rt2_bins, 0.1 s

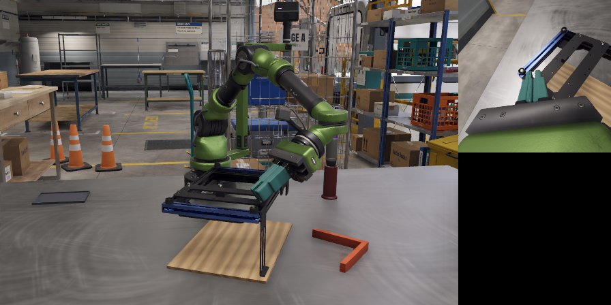R 421 -362 166, -31 -77 -56, -93 38 0, 5. Camera 859 -1052 431, -58 78 -22, 80 60 0

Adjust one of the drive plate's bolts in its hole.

0 128 128 128 124 129 128 255
